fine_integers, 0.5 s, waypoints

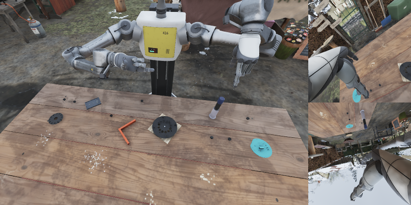R 584 -19 517, 63 63 46, -43 77 -46, 74, tips 9 -10 133, 17 112 134, 6 47 80, -11 44 71. L 543 360 491, 0 0 -100, -100 0 0, 73, tips 9 10 133, 16 -112 134, 7 -47 80, -10 -44 71. Base. Camera 1037 129 870, -62 -12 -78, -17 99 -2
58414,-1878,51654,-6759,8574,2086,7375,873,-1019,13299,1674,11237,13384,644,4717,8033,-1079,4373,7139,54331,36006,49098,22236,-22156,9,7344,874,1010,13301,1612,-11218,13396,692,-4690,8015,-1037,-4374,7141,0,0,0

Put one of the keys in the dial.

66003,-17746,30527,6388,21060,4769,7372,878,-986,13311,1674,11234,13385,645,4718,8027,-1081,4373,7134,54274,35985,49089,22246,-22163,8,7383,877,991,13309,1596,-11251,13475,691,-4688,8004,-1035,-4374,7131,1,0,-1
